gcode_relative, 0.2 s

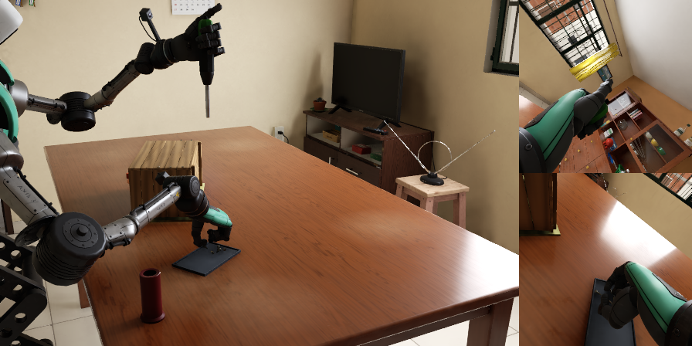R 533 -97 15, -6 16 -99, 95 33 0, 0, tips 17 36 106, 18 58 108, 7 44 74, -10 41 66, -21 39 60. L 573 -67 529, 9 -97 23, -98 -12 -14, 0, tips 67 -94 79, 21 -37 82, 6 -28 71, -11 -29 70, -29 -44 76. Base. Camera 156 -1243 582, 39 87 -30, 91 -41 0

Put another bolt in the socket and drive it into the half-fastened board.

T1 G91 G1 X-0.6 Y4.1 Z-7.1 A-0.1 B0.0 C1.6 S0.0
